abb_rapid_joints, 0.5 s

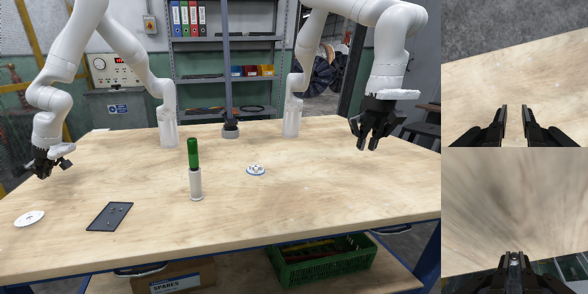R joints -30 44 16 108 43 27 67, 334 -755 48, -21 -46 -86, 91 -41 0, 13. L joints 22 38 33 84 -21 65 28, 579 300 171, 0 0 -100, -24 -97 0, 24. Camera 1072 -216 415, -91 13 -40, 16 99 -2
T_ROB_R: MoveAbsJ [-29.5,44.3,15.8,107.8,43.1,26.8,67.4], vmax, fine, tool0;
T_ROB_R: g_MoveTo 13.0;
T_ROB_L: MoveAbsJ [22.5,37.8,32.8,83.9,-21.5,64.5,27.8], vmax, fine, tool0;
T_ROB_L: g_MoveTo 24.1;

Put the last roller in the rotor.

T_ROB_R: MoveAbsJ [-35.0,31.1,5.0,105.6,32.7,43.3,80.7], vmax, fine, tool0;
T_ROB_R: g_MoveTo 0.0;
